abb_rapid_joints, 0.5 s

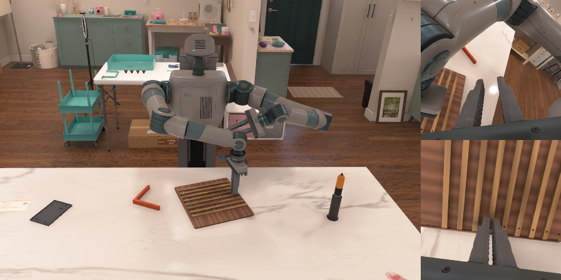R joints 94 -6 -102 79 -83 80 156, 558 162 797, -2 -2 -100, -95 -30 3, 6. L joints 64 65 -50 129 -54 53 10, 448 121 1028, -1 -91 -42, -70 -29 65, 24. Torso joints 582. Base. Camera 1974 -41 1775, -89 5 -45, 5 100 3
T_ROB_R: MoveAbsJ [93.7,-6.3,-101.7,78.6,-83.1,80.1,155.9], vmax, fine, tool0;
T_ROB_R: g_MoveTo 6.0;
T_ROB_L: MoveAbsJ [63.8,64.6,-49.6,129.3,-54.3,52.8,9.9], vmax, fine, tool0;
T_ROB_L: g_MoveTo 24.5;
Set_torso [582.3];
Set_base [0.0,0.0,0.0];

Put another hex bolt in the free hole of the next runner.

T_ROB_R: MoveAbsJ [89.6,2.6,-97.7,83.8,-81.2,70.5,151.2], vmax, fine, tool0;
T_ROB_R: g_MoveTo 0.1;
T_ROB_L: MoveAbsJ [64.0,64.6,-49.4,129.2,-54.1,52.9,10.0], vmax, fine, tool0;
Set_torso [580.2];
Set_base [0.0,-0.1,0.0];
